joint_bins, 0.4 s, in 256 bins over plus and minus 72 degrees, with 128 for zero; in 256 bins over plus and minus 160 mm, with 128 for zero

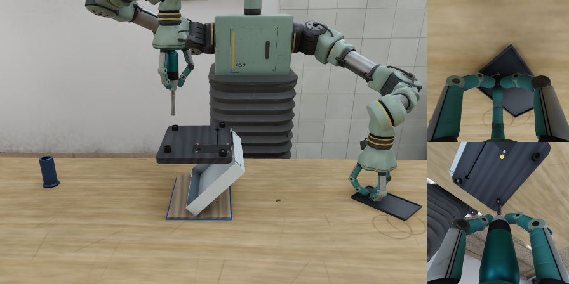R joints 122 46 -105 106 -104 113 -79, 453 -238 307, 0 0 -100, 16 -99 0, 23, tips 0 -17 146, 19 11 146, -16 9 146. L joints 60 43 -65 85 -148 112 122, 541 303 9, 0 0 -100, -52 85 0, 12, tips 0 14 133, 12 -7 133, -12 -7 133. Torso joints 316. Base. Camera 1416 -90 515, -93 -4 -37, -4 100 -1

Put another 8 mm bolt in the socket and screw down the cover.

128 128 128 128 128 128 128 14 128 128 128 128 128 128 128 128 128 128 128 128 128 128 128 128 0 128 123 126 123 131 125 133 131 125 128 128 128 128
